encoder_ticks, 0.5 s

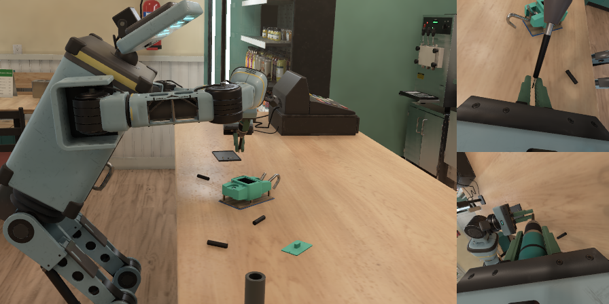R joints 124 4 -87 78 -74 56 -110, 516 177 218, -1 64 -77, 1 -77 -64, 37. L joints 92 65 -67 93 121 -70 107, 513 291 96, 1 -71 -70, -100 -1 0, 10. Torso joints 361. Base. Camera 293 -1575 578, 9 96 -26, 100 -9 2
3461,2089,1056,2932,1202,2681,796,37,3091,2791,1286,3102,3428,1251,3265,10,361,0,0,2048

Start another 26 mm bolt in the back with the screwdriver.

3507,2112,1051,2948,1216,2756,815,0,3100,2816,1310,3096,3416,1205,3153,10,361,0,0,2048
